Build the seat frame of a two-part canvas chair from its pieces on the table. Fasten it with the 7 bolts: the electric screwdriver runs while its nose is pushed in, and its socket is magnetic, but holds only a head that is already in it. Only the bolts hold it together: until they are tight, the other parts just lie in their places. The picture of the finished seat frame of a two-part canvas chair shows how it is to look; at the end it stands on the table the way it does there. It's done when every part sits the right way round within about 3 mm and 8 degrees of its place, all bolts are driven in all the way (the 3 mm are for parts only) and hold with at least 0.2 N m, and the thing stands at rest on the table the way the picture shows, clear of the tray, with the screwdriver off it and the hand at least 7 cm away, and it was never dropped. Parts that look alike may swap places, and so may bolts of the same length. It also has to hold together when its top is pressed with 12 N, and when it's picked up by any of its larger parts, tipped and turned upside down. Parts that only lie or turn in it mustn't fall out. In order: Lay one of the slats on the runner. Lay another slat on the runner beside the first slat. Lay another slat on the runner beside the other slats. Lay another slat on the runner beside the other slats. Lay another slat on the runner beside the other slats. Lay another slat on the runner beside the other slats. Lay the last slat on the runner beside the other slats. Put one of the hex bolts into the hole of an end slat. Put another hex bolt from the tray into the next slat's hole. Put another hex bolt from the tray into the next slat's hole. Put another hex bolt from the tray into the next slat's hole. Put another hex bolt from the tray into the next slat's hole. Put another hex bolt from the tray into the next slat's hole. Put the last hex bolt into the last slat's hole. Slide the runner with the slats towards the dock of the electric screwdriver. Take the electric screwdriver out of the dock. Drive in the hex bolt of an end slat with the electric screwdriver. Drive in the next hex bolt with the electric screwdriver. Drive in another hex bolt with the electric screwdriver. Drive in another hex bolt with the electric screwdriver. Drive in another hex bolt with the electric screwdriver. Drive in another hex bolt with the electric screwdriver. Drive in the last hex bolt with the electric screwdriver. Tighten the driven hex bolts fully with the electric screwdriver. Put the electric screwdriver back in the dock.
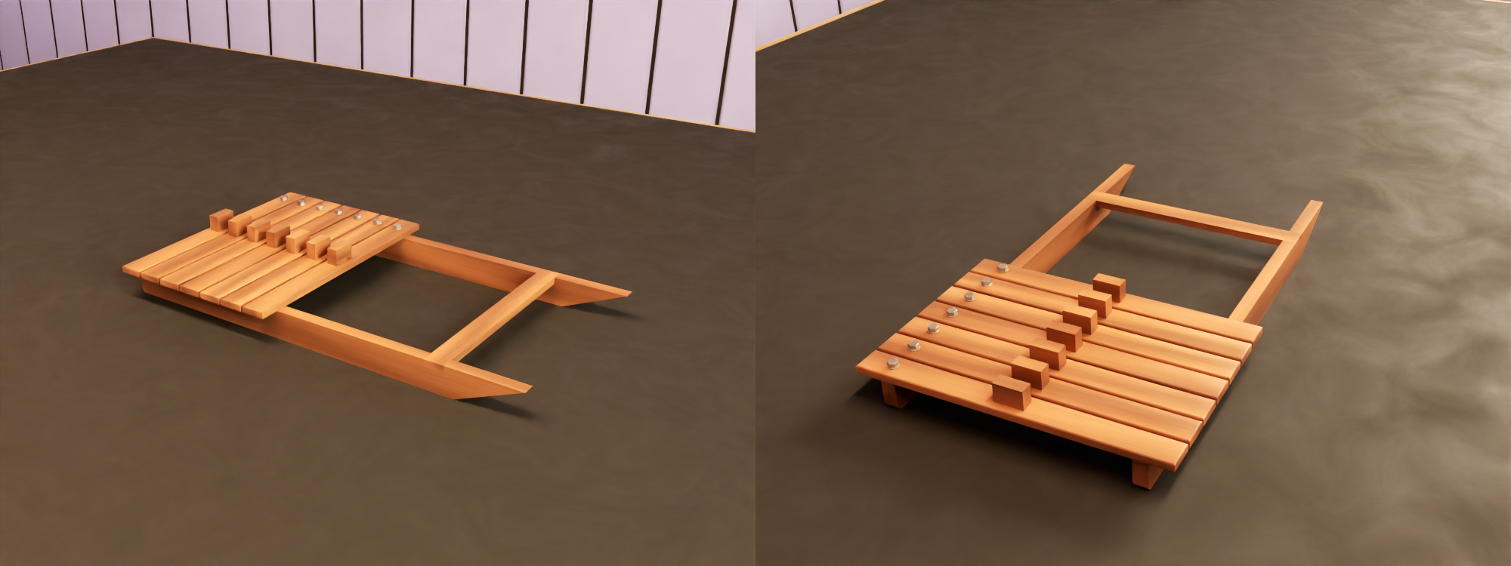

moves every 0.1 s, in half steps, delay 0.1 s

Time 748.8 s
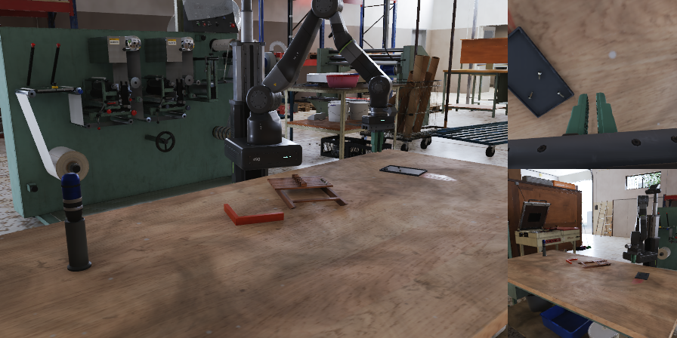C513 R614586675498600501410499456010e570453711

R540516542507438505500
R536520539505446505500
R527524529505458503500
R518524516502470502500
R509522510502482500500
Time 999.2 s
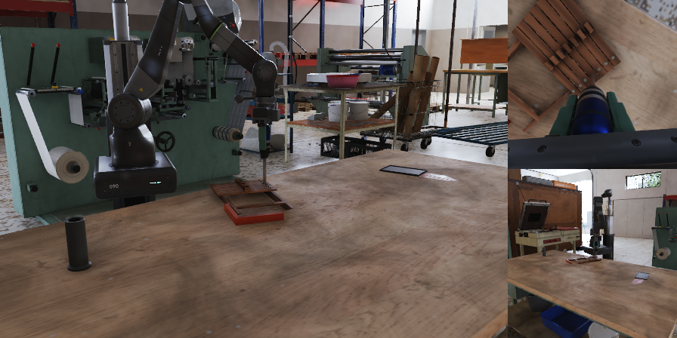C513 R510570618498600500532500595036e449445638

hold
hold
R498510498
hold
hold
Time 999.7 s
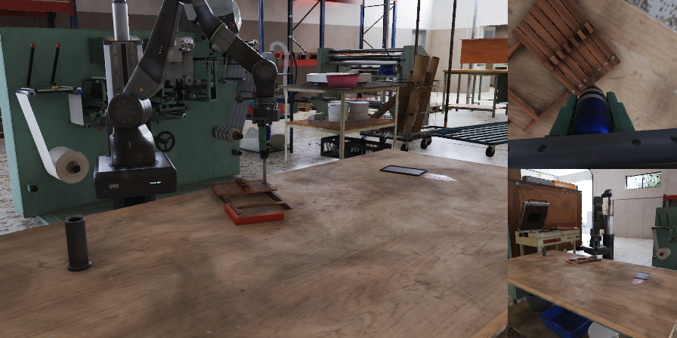C513 R510570618499600500532501595036e449445638

hold
R498510500
hold
hold
R498510498
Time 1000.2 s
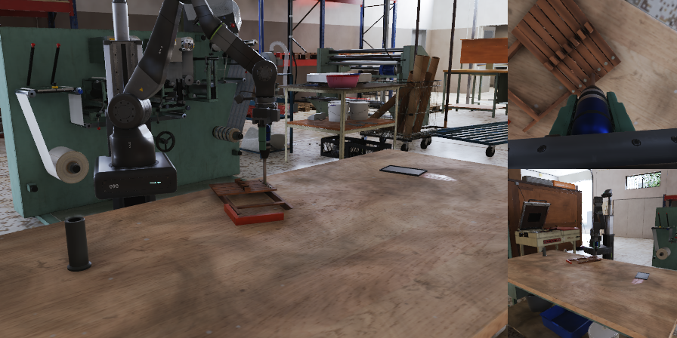C513 R510570618499600500532501595036e450445638

hold
hold
R498510500
hold
R498512500
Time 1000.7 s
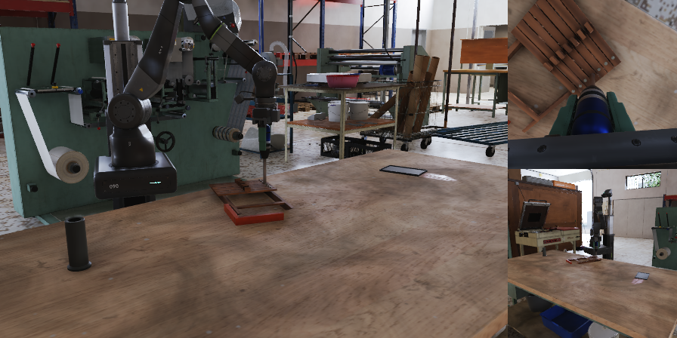C513 R510570618499600500532501595036e450445638

hold
R498510498
hold
hold
hold
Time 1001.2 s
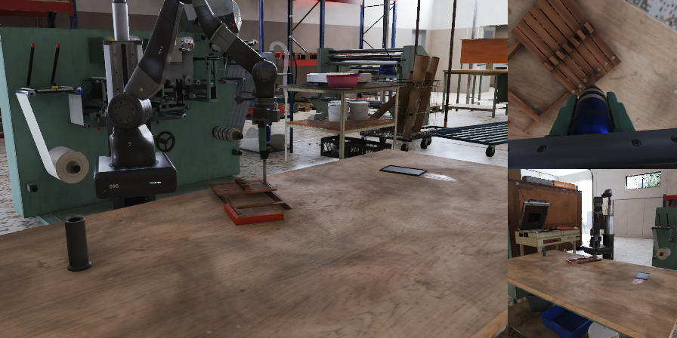C513 R510571618499600500532500595036e450445638

R498510500
hold
hold
R498510498
hold
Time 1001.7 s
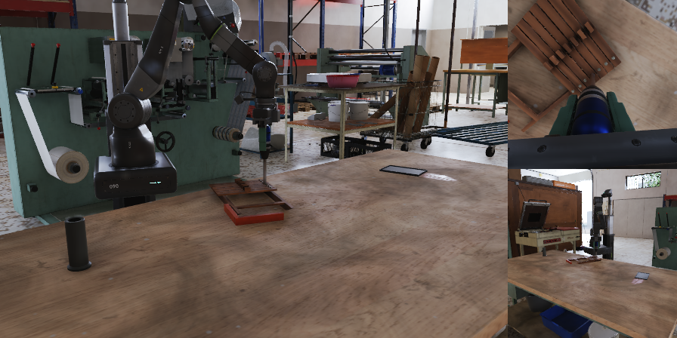C513 R510571618498600500531501595036e450445638

hold
hold
hold
hold
hold
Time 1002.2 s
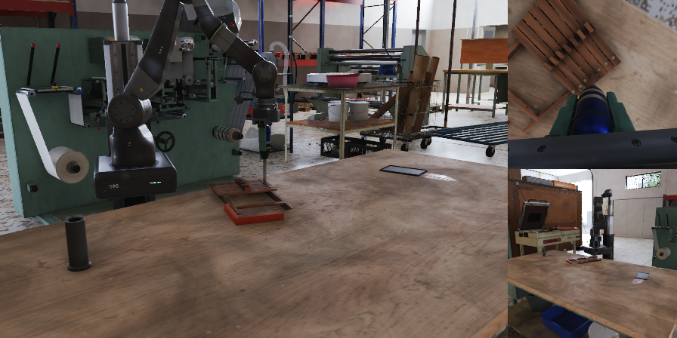C513 R510571618498600500532500595036e450445638

hold
R496510499501500496500
R487510497504500489500
R478508493506500480500
R471508490508502473500
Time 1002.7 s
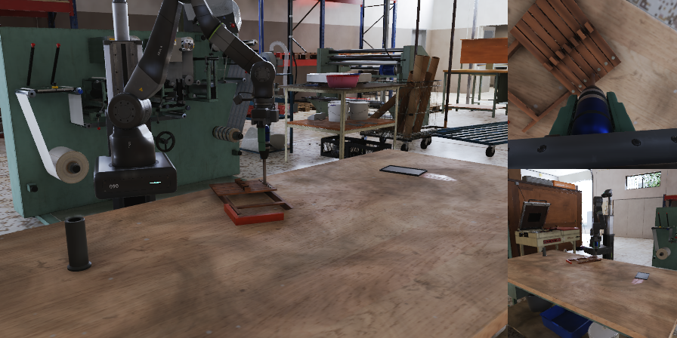C513 R509571618502600501532499595036e448444638

R467508489510502471500
R467506491510500471500
R468506493510500473500
R470504493509500475500
R478498493506500482500
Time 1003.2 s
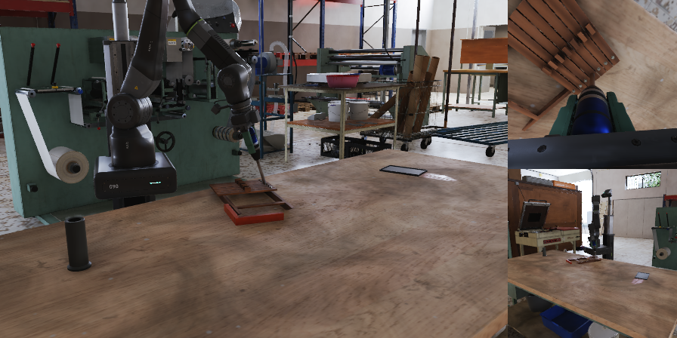C513 R501571616530595509529482594036e436439635

R491484496
R505470497497500507500
R520466499494500518500
R531470499492500527500
R536474496490500529500
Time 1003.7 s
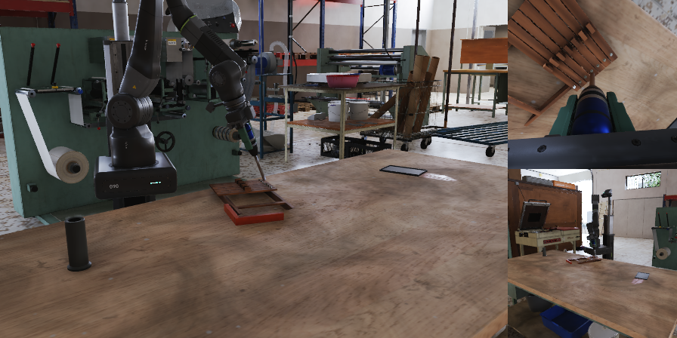C513 R501567615531595510529480594036e432438635

R536476494490500529500
R532482497490500527500
R528486498493500524500
R518492498496500517500
R512494497496500511500
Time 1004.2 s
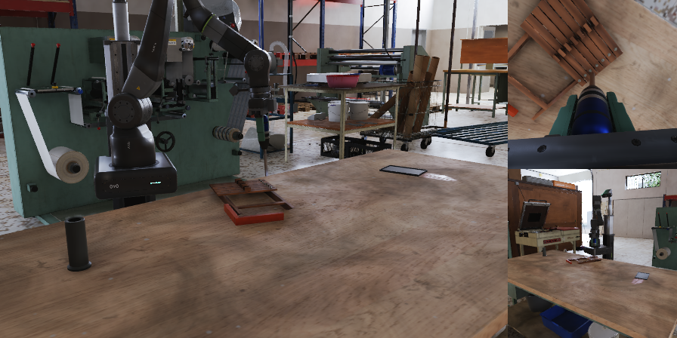C513 R510562614505600502532497595036e442441636

R506496499
R504498499498500502500
hold
hold
R496496501
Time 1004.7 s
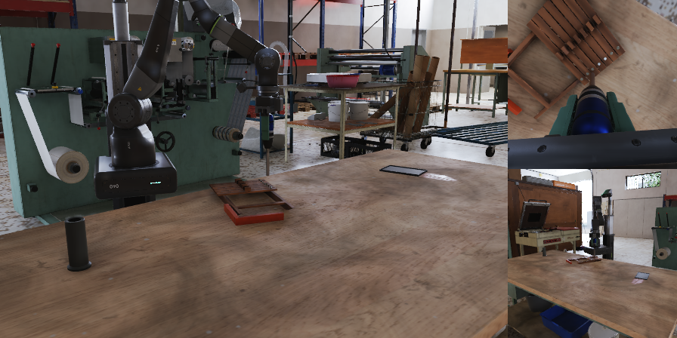C513 R512561613499600500532501595036e446443637

hold
hold
hold
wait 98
R494502499503500497500
R487510495506500492500
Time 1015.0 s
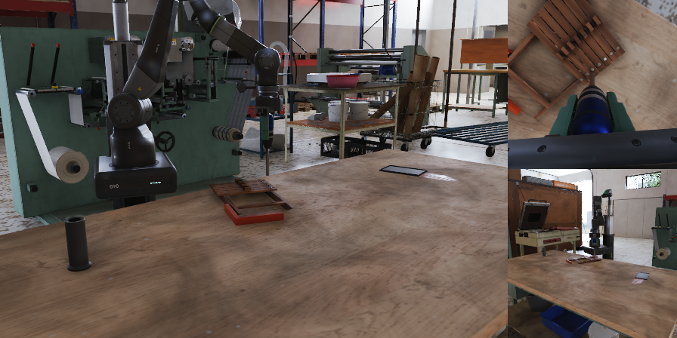C513 R512561613499600500532500595036e445443637

R482518492508500488500
R480526492509500488500
R485524495506500490500
R494516499
R498510502
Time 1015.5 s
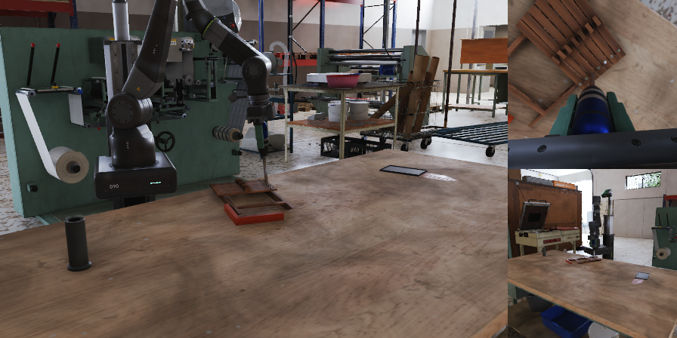C513 R509567612508599506532491594036e444442634

R500508502
R498506500
hold
hold
hold
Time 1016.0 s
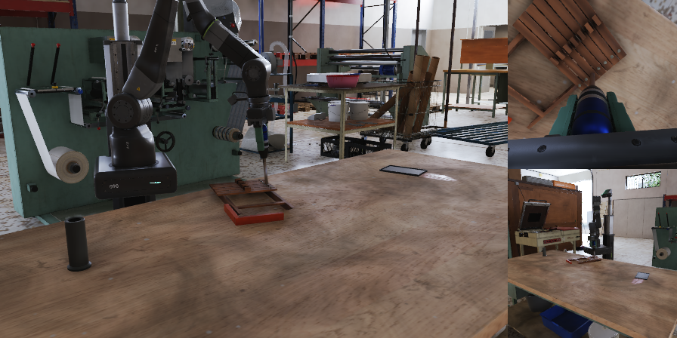C513 R509569612508599506532491594036e445443634

R500502502498500502500
R503502503497500505500
R506502507495500507500
R510500508494500508500
R508502508494500508500
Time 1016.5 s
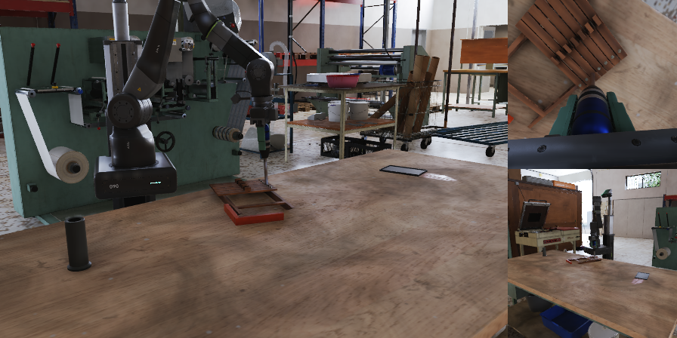C513 R510569613504600503532496595036e447444635

R508502506495500507500
R505502505497500505500
hold
hold
hold
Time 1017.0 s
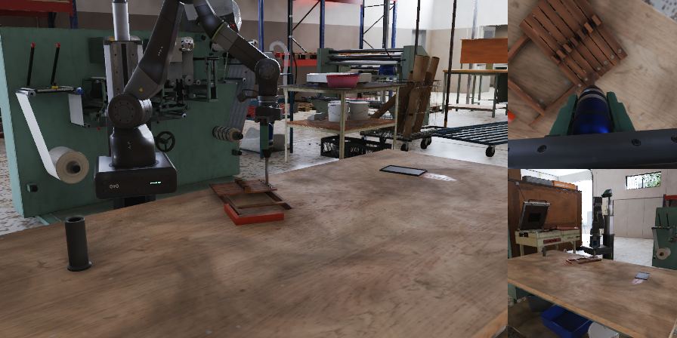C513 R512569614498600499532501595036e450445637

hold
hold
hold
hold
hold
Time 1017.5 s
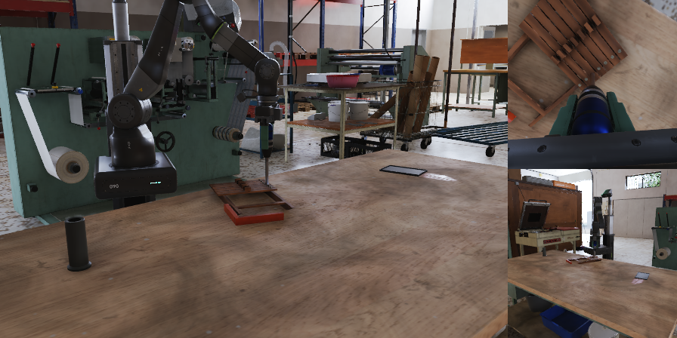C513 R512569614498600499532501595036e450445637

R498504500
R498506500
R498506500
R498506500
R498508500
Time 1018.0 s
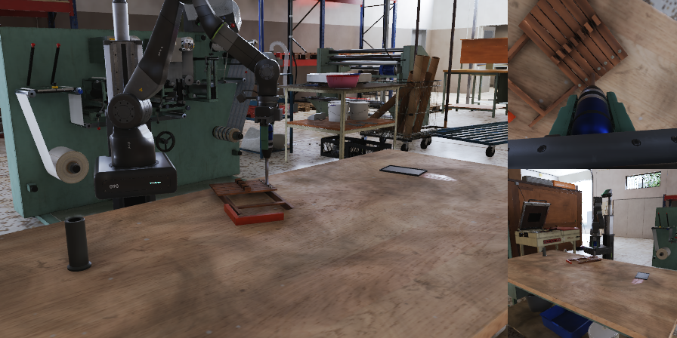C513 R512569614498600499532501595036e450445637

hold
hold
R498508498
hold
hold
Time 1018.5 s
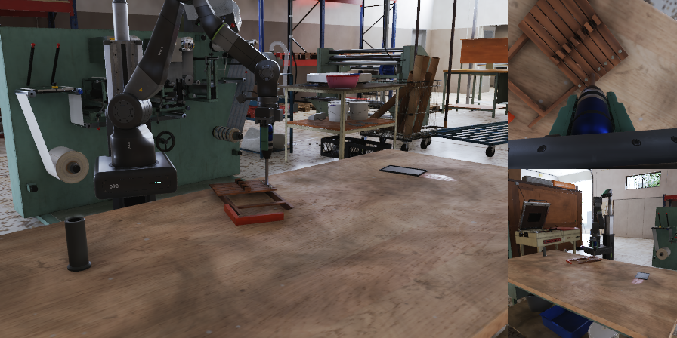C513 R512570614498600500532501595036e451446637

R498508500
hold
R498508500
hold
R498510500
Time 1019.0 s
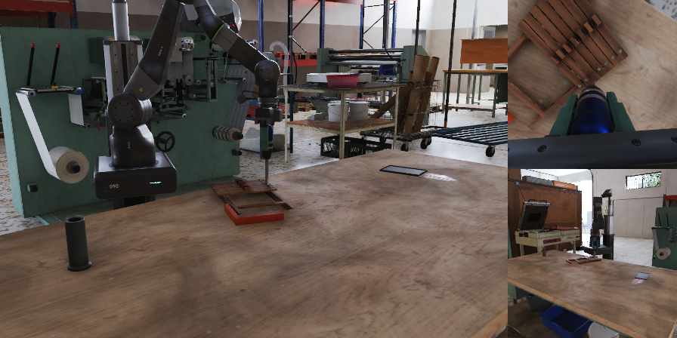C513 R512570614498600499532501595036e451446637

hold
hold
hold
hold
hold
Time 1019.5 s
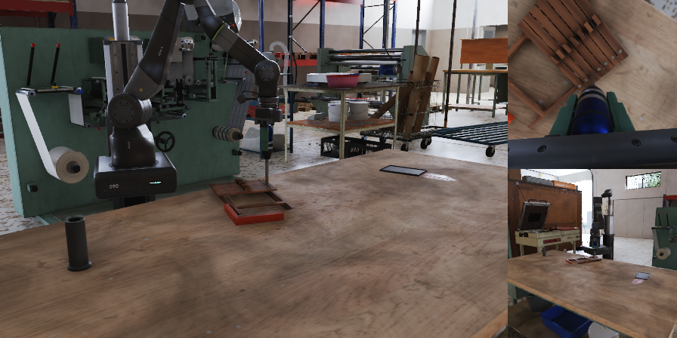C513 R512570614498600499532501595036e451446637

hold
hold
hold
R498510500
hold
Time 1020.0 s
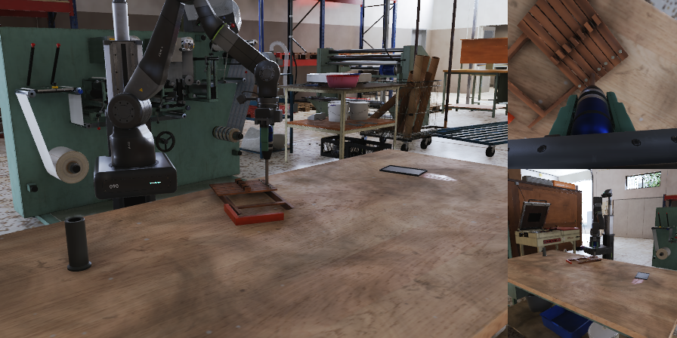C513 R512570614498600499532501595036e451446637

hold
hold
hold
hold
hold
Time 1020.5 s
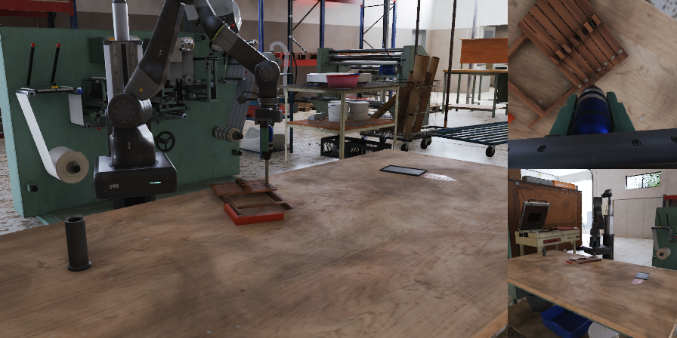C513 R512570614498600499532501595036e451446637

hold
hold
R498510498
hold
hold
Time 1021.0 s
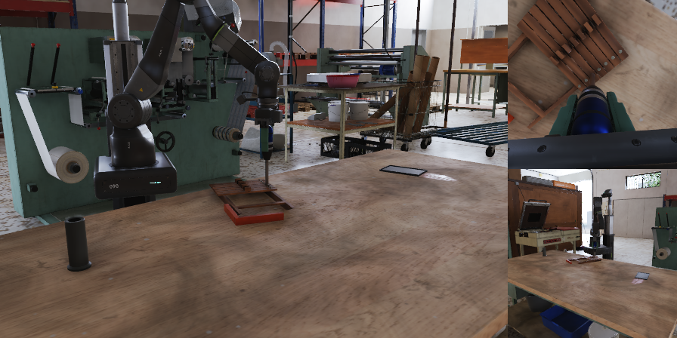C513 R512571614498600500532501595036e451446636

R498508500
hold
R498510500
hold
hold
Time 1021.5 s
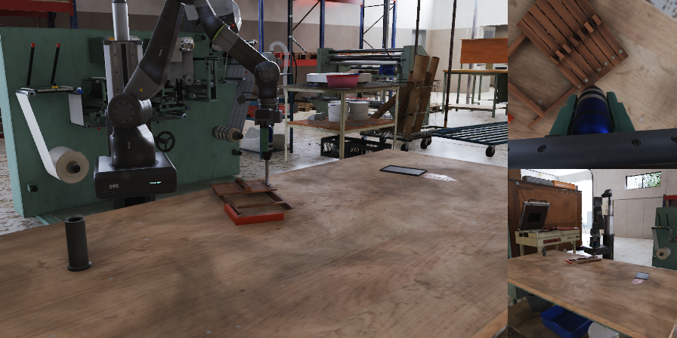C513 R512571614498600499531501595036e451446636

hold
hold
hold
hold
hold
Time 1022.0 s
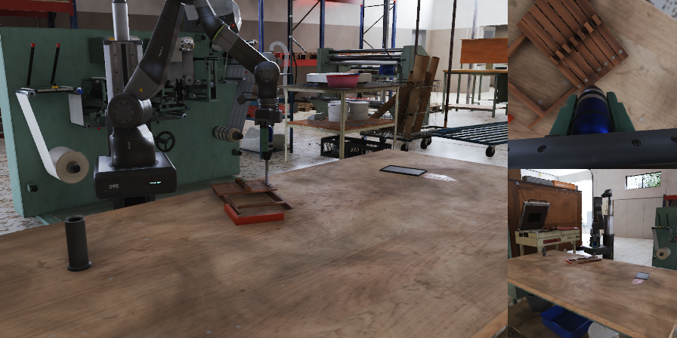C513 R512571614498600499532501595036e451446636

hold
hold
hold
R496508499503500495500
R489506496504500489500
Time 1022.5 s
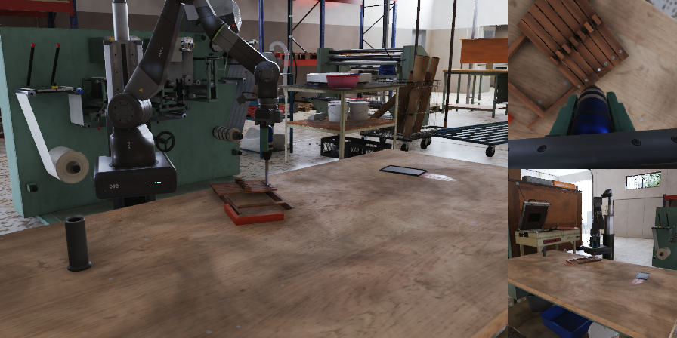C513 R512571614499600499532501595036e451446636

R480506494508500480500
R472504492510502473500
R467504491512502471500
R467502491511500469500
R468502493510500471500
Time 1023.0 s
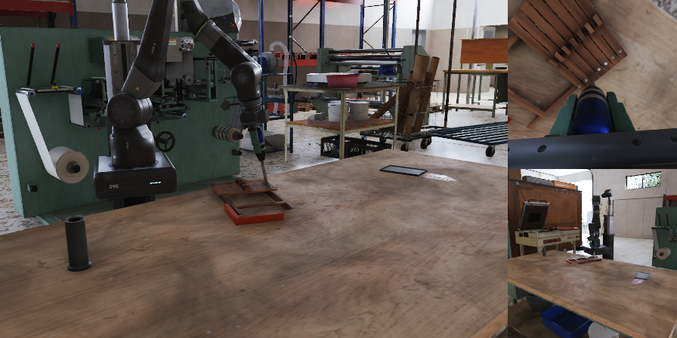C513 R506571612521598507531487594036e442442634

R472502494509500475500
R478498495506500482500
R490482494
R505468497499500504500
R520466497496500517500
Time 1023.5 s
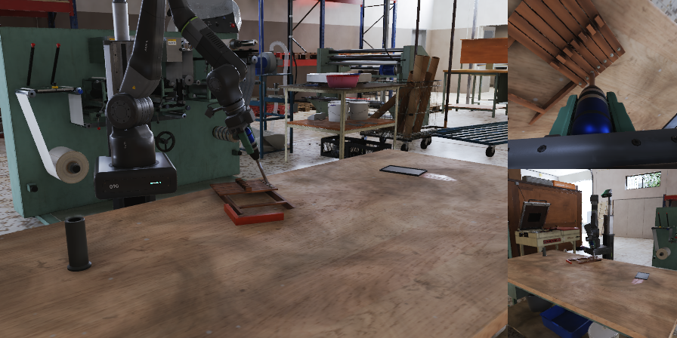C513 R501569611536592512528477593036e434439632

R532470497492500527500
R536476496489500531500
R536480496489500531500
R532482497490500527500
R526486496493500522500
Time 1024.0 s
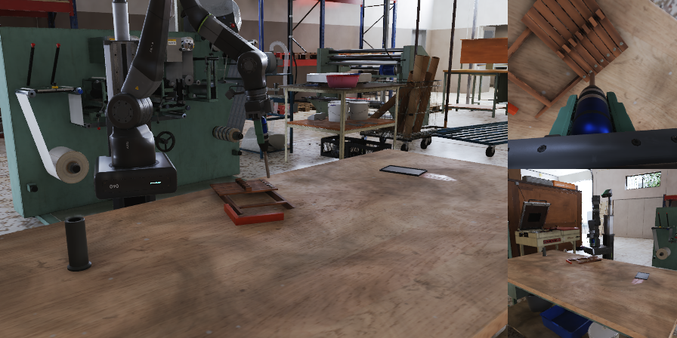C513 R510562610511599504532493595036e439440634

R518490498495500515500
R512494499496500511500
R506496501497500507500
hold
R500496500
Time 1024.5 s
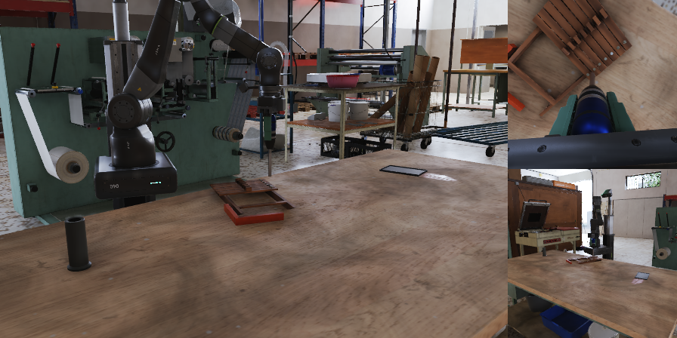C513 R514561609499600500532500595036e447444635

hold
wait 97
R497502505498500500500
R495510513492500500500
R493520522487500497500
R491526525485500495500
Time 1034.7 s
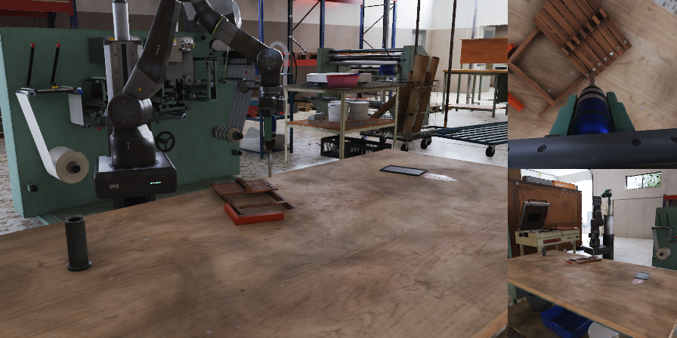C513 R514562610499600498532503595036e447444636

R490524521487500497500
R494518510
R498512500
R499510496
R500508498
